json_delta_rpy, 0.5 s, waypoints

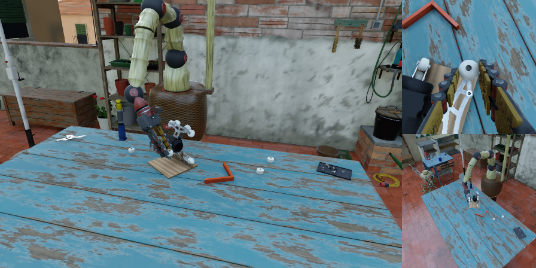R 594 141 131, 15 56 -82, 97 -26 0, 33. Base. Camera 1550 519 664, -89 -21 -41, -24 97 2

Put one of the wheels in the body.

{"arm": {"position": {"x": -0.3, "y": -0.2, "z": -11.6}, "rotation": {"roll": -0.3, "pitch": 0.1, "yaw": 0.0}, "grip": 0.22}, "base": {"forward": 0.1, "left": 0.0, "turn_left": 0.0}}
